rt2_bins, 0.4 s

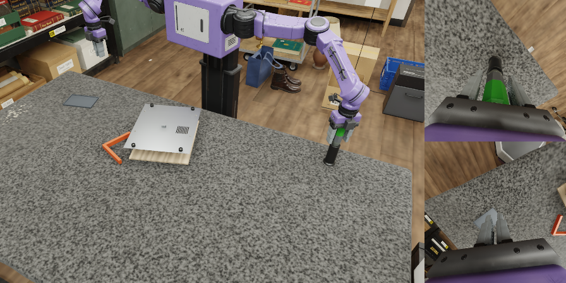R 410 -329 232, 0 0 -100, 0 100 0, 12. L 195 768 126, -1 -1 -100, -72 69 0, 56. Base. Camera 1252 941 919, -62 -45 -65, -60 80 1

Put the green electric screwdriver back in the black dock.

0 128 128 128 128 128 128 223 129 128 157 128 128 128 102 128 128 128
